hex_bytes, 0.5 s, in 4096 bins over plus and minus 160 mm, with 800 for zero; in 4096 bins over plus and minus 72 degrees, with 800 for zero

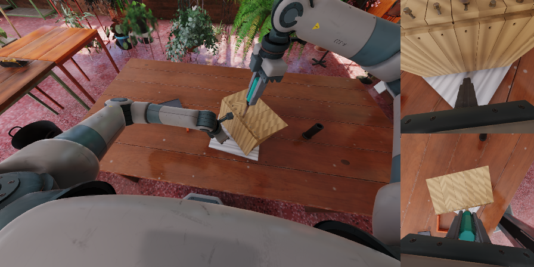R 195 361 383, 0 100 0, 12 0 -99, 28. L 141 634 373, 46 86 23, 46 0 -89, 0. Base. Camera 656, 0 85 53, 100 0 0

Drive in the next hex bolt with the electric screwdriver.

7FF808855800800800FFF800800800800800800FFF800800800
